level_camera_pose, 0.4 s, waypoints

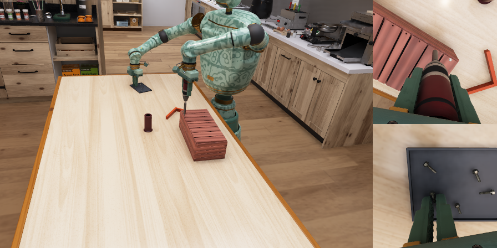R -299 799 1856, 0 100 0, 76 0 -65, 6. L 43 576 1289, 0 100 0, -54 0 84, 34. Base. Camera 1575, 4 51 86, 100 -7 0
R425700714500600500576500435006 L511644572500600500446500584034 B500500500

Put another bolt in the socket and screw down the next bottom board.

R426698714500600500576500435004 L511644572500600500446500584000
